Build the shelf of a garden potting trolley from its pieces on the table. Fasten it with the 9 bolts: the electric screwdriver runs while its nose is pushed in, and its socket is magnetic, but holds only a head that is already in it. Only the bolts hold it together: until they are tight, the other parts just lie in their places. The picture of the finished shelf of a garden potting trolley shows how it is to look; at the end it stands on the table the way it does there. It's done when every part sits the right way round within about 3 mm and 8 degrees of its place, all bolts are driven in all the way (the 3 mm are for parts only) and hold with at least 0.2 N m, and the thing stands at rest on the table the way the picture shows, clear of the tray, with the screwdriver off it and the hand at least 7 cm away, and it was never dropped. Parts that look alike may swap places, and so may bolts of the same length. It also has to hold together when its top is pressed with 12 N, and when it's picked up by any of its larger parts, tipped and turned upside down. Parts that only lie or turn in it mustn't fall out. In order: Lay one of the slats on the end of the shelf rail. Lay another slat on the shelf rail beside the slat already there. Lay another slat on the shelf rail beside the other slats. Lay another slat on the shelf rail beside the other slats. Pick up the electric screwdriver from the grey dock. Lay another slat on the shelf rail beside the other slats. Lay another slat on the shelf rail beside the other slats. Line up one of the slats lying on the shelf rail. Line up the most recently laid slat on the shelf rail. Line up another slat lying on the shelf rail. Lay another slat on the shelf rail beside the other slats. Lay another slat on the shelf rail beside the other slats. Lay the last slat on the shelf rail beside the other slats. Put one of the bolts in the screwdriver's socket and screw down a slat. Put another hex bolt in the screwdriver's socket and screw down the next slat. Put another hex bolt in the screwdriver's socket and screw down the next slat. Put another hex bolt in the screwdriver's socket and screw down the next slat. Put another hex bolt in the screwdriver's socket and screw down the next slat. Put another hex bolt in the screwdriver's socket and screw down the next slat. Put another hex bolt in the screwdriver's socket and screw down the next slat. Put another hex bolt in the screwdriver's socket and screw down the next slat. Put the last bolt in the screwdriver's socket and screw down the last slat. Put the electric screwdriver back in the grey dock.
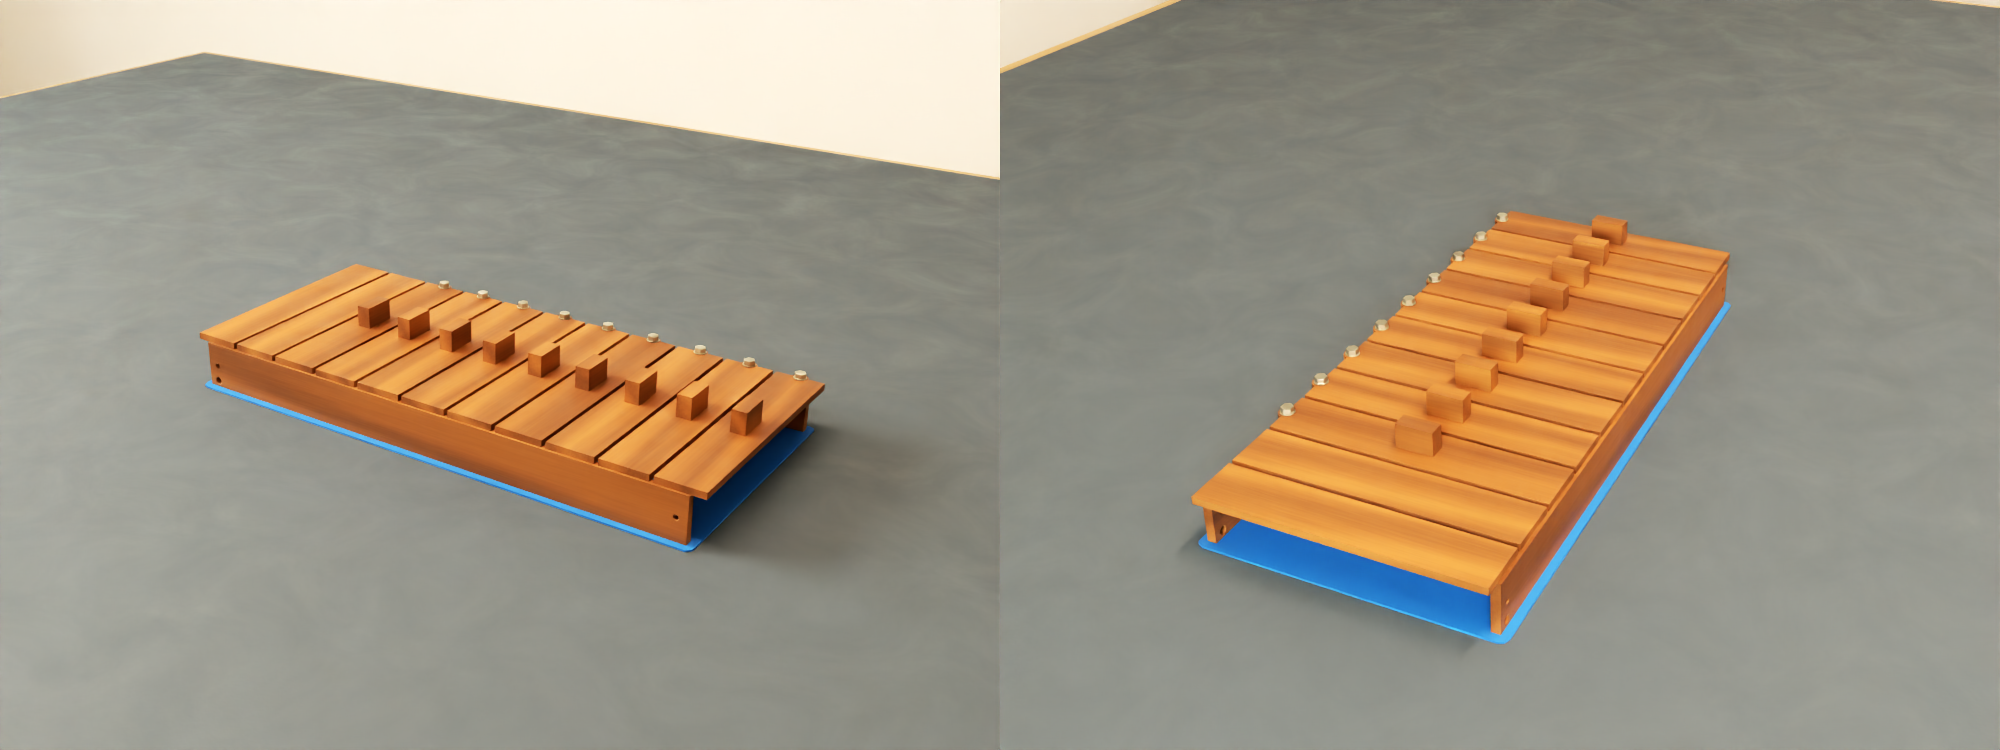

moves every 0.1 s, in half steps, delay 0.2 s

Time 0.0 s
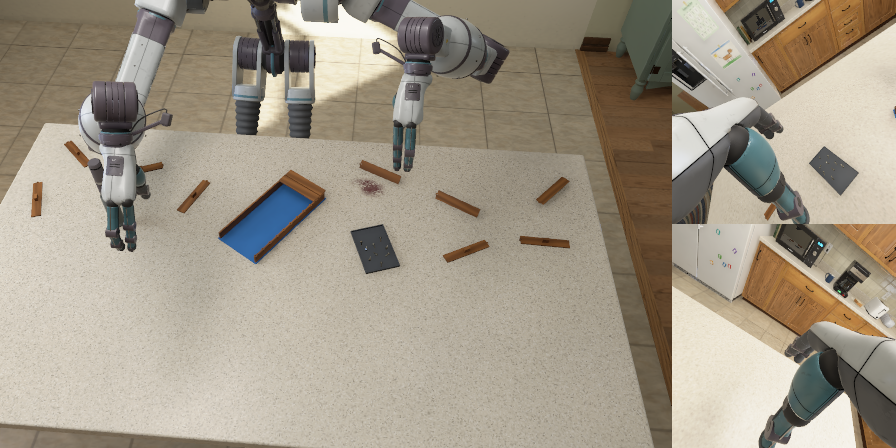C550 R390757470500600500491500400119t521487652i530630654m506630655e351784563 L537757527499600500509500600119t521514652i530370654m506370654e603766625

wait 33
R500490500 L500492500e504488502
R500474500498500500500e508480501 L500476500498500500500e507466507
R500454500e512462505 L500458500e509446511
R500442502e511444509 L500446502498500500500e507434513
R500432502498500500500e511430515 L500438502e505426514
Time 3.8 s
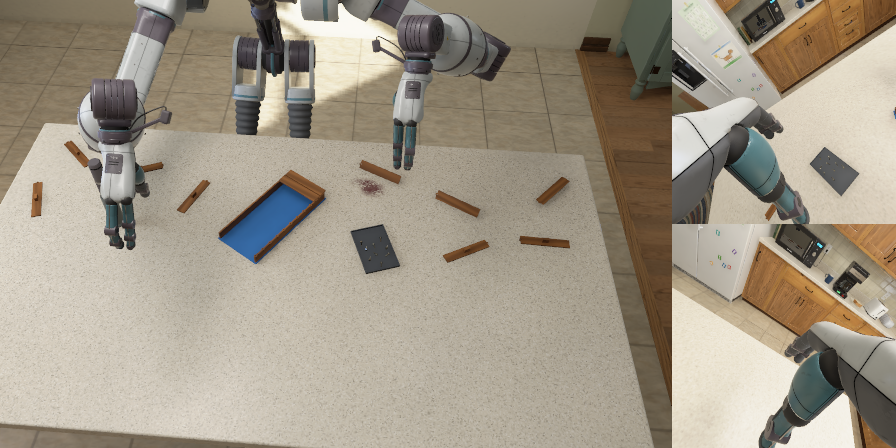C550 R390754470500600500491500400119t521487652i530630654m506630655e352782563 L537754527499600499509501600119t521514652i530370654m506370654e604763625

R500432502e510424523 L500434502e505418516
R500430500e511416529 L500434502498500500500e502414520
R500436500500500502500e516414540 L500438500e498418524
R500452502e520422548 L500450500e494426524
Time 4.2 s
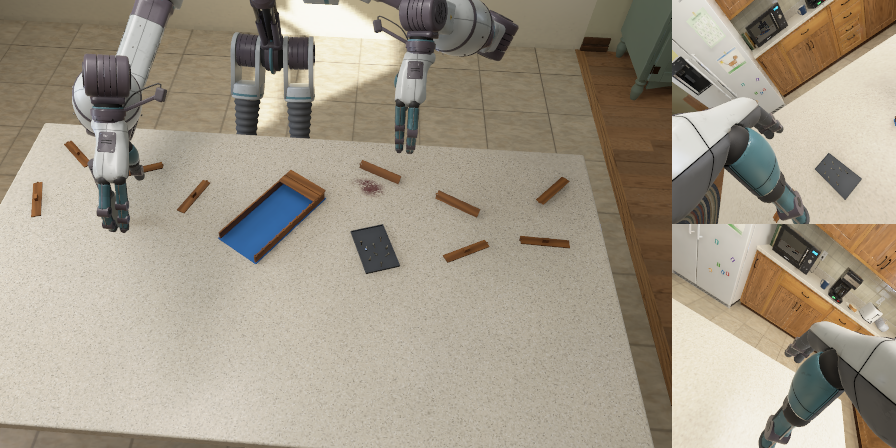C550 R390739470501600498491498400119t521487652i530630654m506630655e354769564 L537741528499600498509502600119t521514652i530370654m506370654e606746627

R500470500e521434552 L500466500502500500500e492438521
R500494498502500498500e524452550 L500484498504500500500e492454519
R500514498504500498500e520476542 L500504496504500500500e495470516
R500520498 L498512498
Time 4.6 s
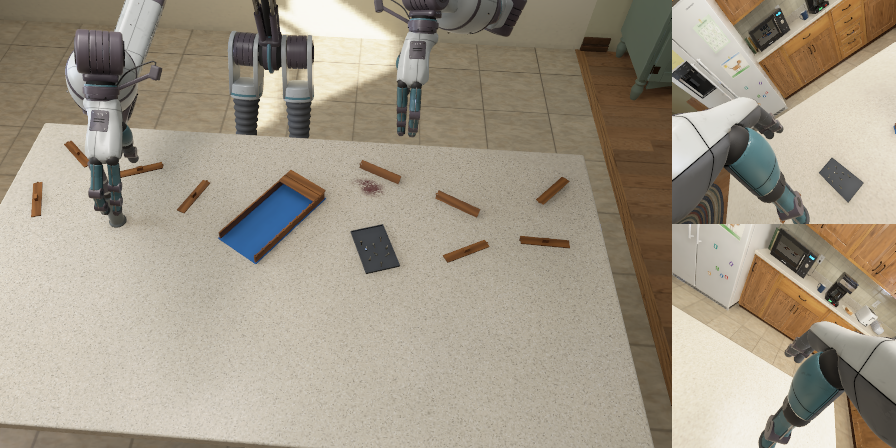C550 R390728470500600498491498400119t521487652i530630654m506630655e356755568 L537729528499600498509502600119t521514652i530370654m506370654e608729630

hold
hold
hold
L500492500500500500500
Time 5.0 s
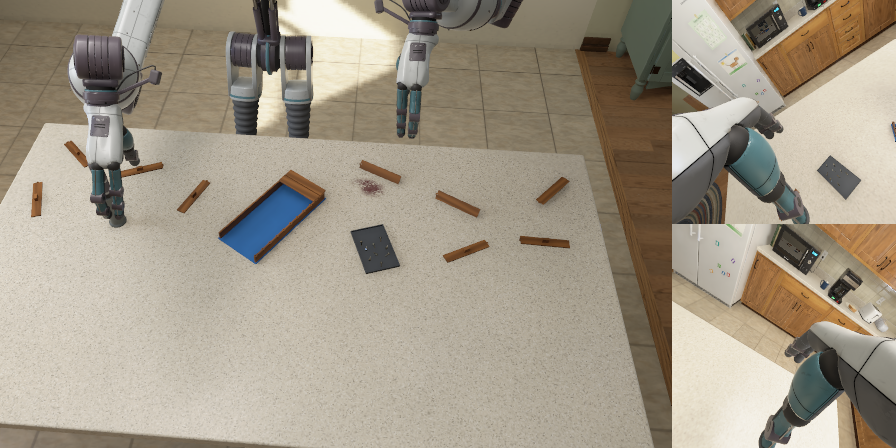C550 R390732470501600501491501400119t521487652i530630654m506630655e359753574 L537731528499600500509500600119t521514652i530370654m506370654e607726632

hold
hold
hold
hold
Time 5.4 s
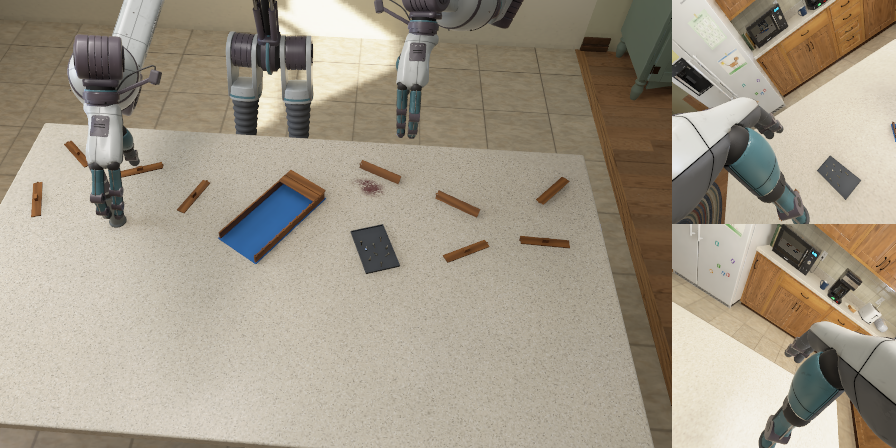C550 R390731470500600500491501400119t521487652i530630654m506630655e358752573 L537730527499600500509500600119t521514652i530370654m506370654e607726632

hold
hold
hold
hold
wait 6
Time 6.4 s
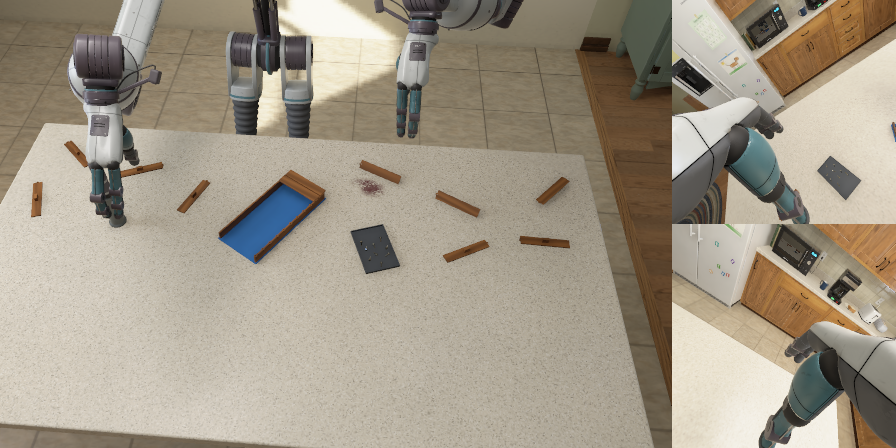C550 R390730470500600500491500400119t521487652i530630654m506630655e358752573 L537730527499600500509500600119t521514652i530370654m506370654e607726632

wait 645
E496500
E480500
E463500
E456499
hold
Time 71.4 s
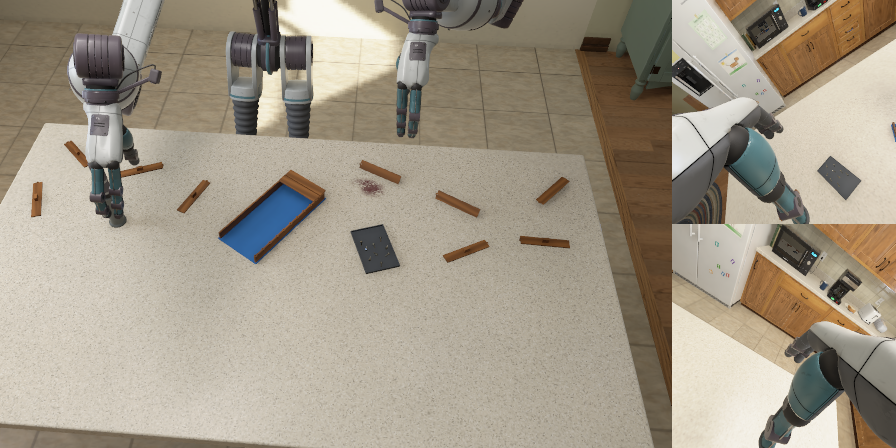C550 R390730470500600500491500400119t521487652i530630654m506630655e358752573 L537730527499600500509500600119t521514652i530370654m506370654e607726632

hold
hold
hold
hold
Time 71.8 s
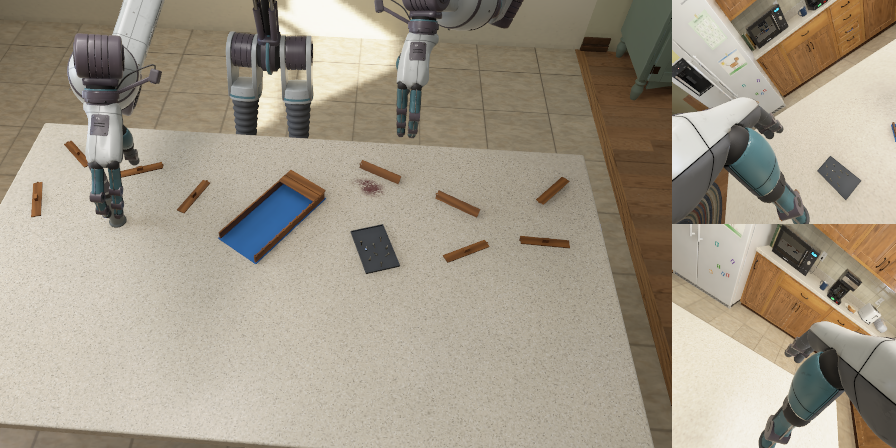C550 R390730470500600500491500400119t521487652i530630654m506630655e358752573 L537730527499600500509500600119t521514652i530370654m506370654e607726632

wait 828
Ri498500500m500488500
Ri495500500m500458491
Ri493500499m501433464
Ri494500499m503441446
Rm501469455
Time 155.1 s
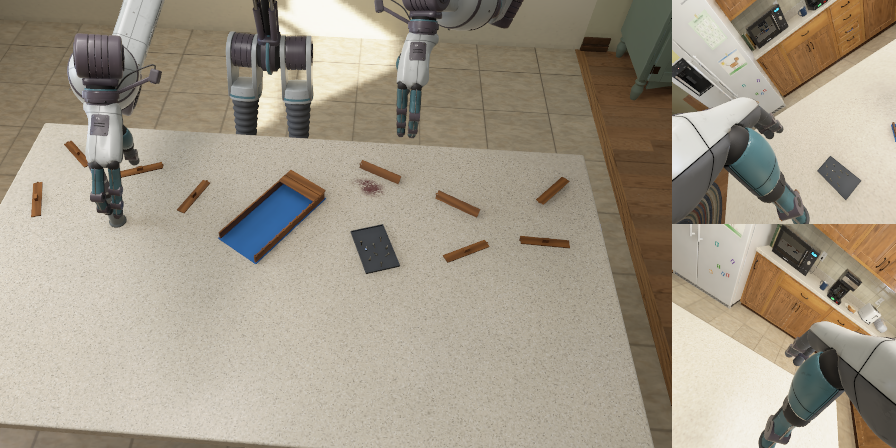C550 R390730470500600500491500400114t521486652i528629654m506613653e358752573 L537730527499600500509500600119t521514652i530370654m506370654e607726632

Rm501492479
Rm501497491
Rm500500493
hold
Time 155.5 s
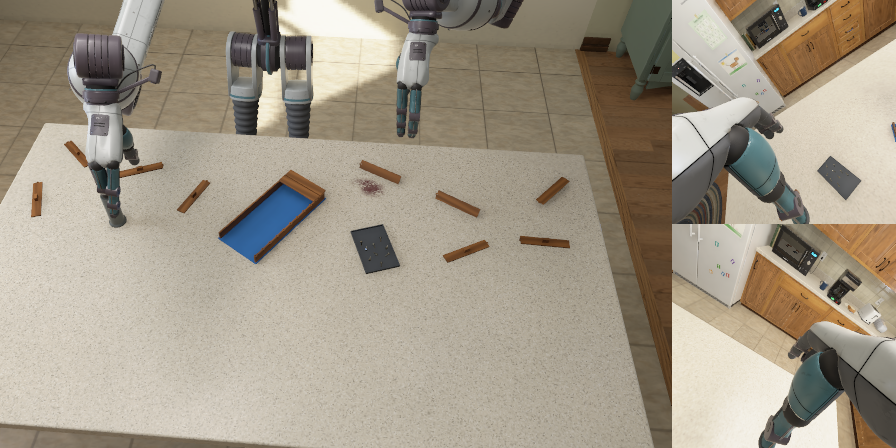C550 R390730470500600500491500400085t521486652i522629653m508555599e358752573 L537730527499600500509500600119t521514652i530370654m506370654e607726632

hold
hold
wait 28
R500502502500498500500t500503501i500490502
R501508508500494500500t500506501i500486502
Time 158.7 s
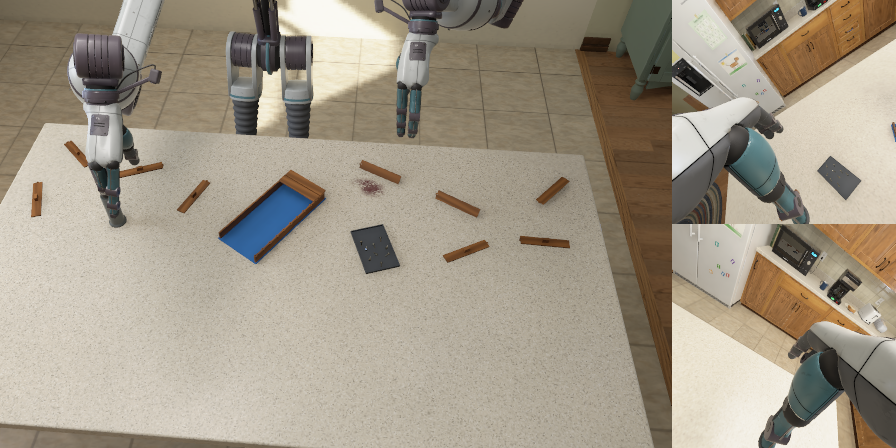C550 R390730470500600500491500400085t521486652i522629653m508555593e358752573 L537730527499600500509500600119t521514652i530370654m506370654e607726632

R501518516500486500500t500509501i500485501
R502528526500478500500t500510500i500488500
R501538534500470500500t500510500i500490500
R501544540500464500500t500511500i500490496
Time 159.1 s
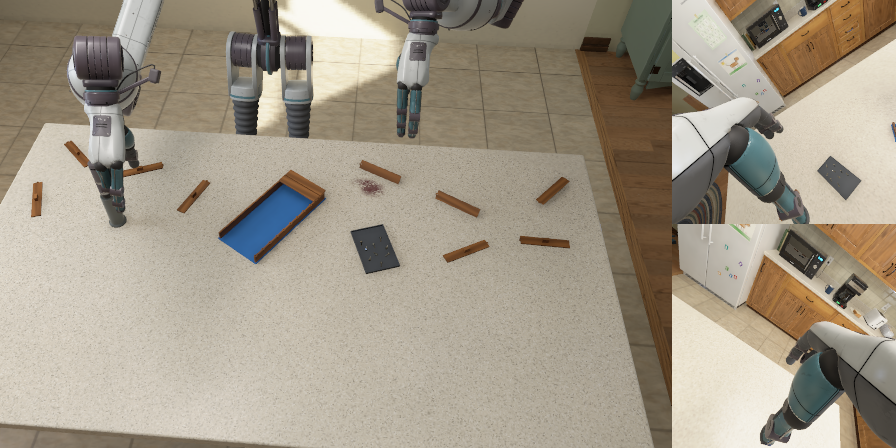C550 R390733472500600500499500400069t522494653i522613654m508555593e357754575 L537730527499600500509500600119t521514652i530370654m506370654e607726632

R504546542502462500500t500511500i501490490
R504546542502462498500t500510499i502490485
R504546542502462498500t500510494i502491485
R502548544502462498500t502511487i502491491
